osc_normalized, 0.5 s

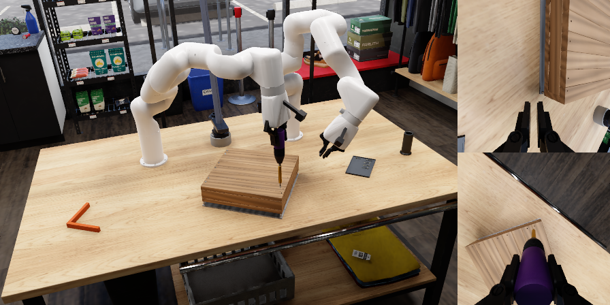R 604 64 312, 9 8 -99, 60 -80 -1, 36. L 468 308 133, -10 -56 -82, -48 -70 54, 8. Camera 1753 -375 946, -85 20 -49, 26 96 -6

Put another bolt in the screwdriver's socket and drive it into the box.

[0.010, 0.008, -0.033, -0.005, 0.004, 0.001, 1.00, -0.053, 0.437, -0.104, 0.347, 0.355, 0.616, 0.79]
